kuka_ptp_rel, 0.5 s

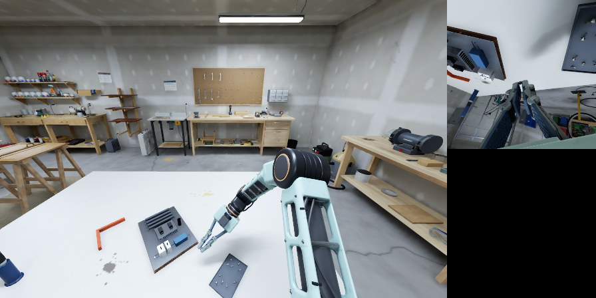R joints 10 46 18 100 35 61 8, 447 220 101, -33 65 -68, -53 -72 -44, 6. Torso joints 304. Base. Camera 13 135 719, 93 0 -37, 0 -100 0

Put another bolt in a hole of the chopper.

PTP_REL {A1 -9.32, A2 -2.37, A3 0.68, A4 -3.09, A5 -6.89, A6 -7.98, A7 -2.07}
GRIP(4.8)
